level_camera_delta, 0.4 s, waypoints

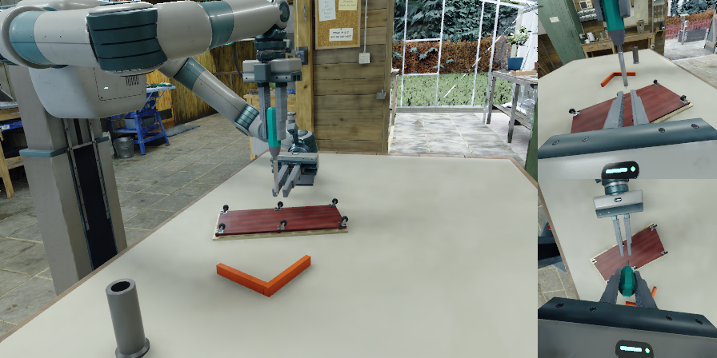R 4 168 870, 0 100 0, 82 0 -58, 28. L 14 320 902, -32 24 -92, -94 0 33, 16. Base. Camera 1156, -2 30 95, 100 5 0

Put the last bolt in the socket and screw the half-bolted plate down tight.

R500499500500501500472 L502499504500500500500 B500500500
